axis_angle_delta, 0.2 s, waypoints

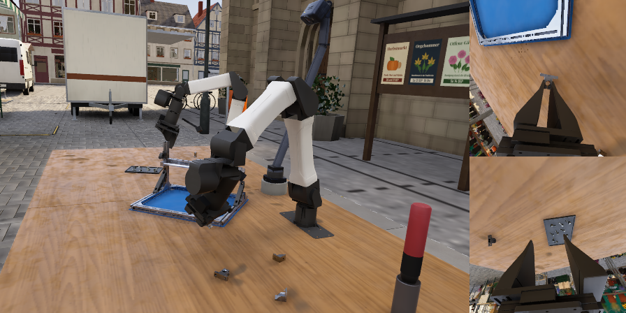R 305 -402 116, 32 -11 -94, 33 94 0, 56. L 371 303 50, 23 -47 -85, -49 70 -52, 13. Camera 655 1112 408, -39 -90 -21, -92 39 5

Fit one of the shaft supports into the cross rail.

right rotation: 0.78 0.63 -0.04 0.1
left position: 0.1 -0.2 0.1; rotation: 0.22 -0.63 -0.75 7.5; gripper: 0.3
